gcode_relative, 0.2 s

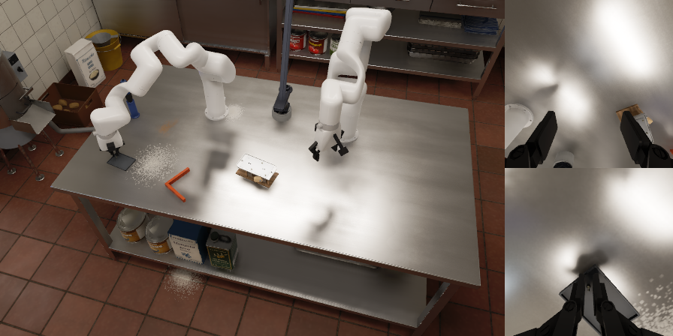R 471 -690 799, -14 -15 -98, -61 79 -4, 11. L 400 271 971, 0 0 -100, 77 -64 0, 84. Camera 1519 353 2156, -62 -22 -76, -28 96 -4

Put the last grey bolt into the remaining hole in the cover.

T1 G91 G1 X0.6 Y-0.1 Z-2.6
